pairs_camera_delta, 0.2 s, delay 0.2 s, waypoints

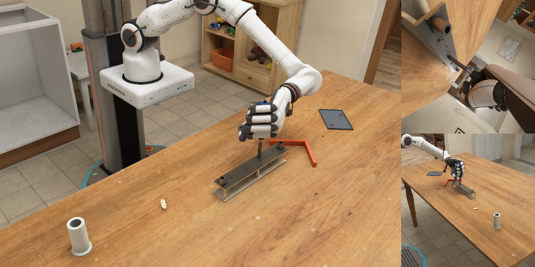R 93 -19 1047, -98 17 1, 11 67 -73, 0, tips 49 92 145, 29 59 90, 8 56 91, -14 51 84, -31 49 80. Base. Camera 717, 1 -84 -55

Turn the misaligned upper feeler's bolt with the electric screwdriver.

position x=+1 y=-2 z=+2 rotation rx=+0.4 ry=+0.0 rz=-0.2 thumb thumb_x=-1 thumb_y=+1 thumb_z=+0 index index_x=+0 index_y=+1 index_z=-4 middle middle_x=-1 middle_y=+11 middle_z=-4 ring ring_x=-1 ring_y=+11 ring_z=-4 little little_x=+0 little_y=+6 little_z=-9 | base forward=+0 left=+0 turn_left=+0.0
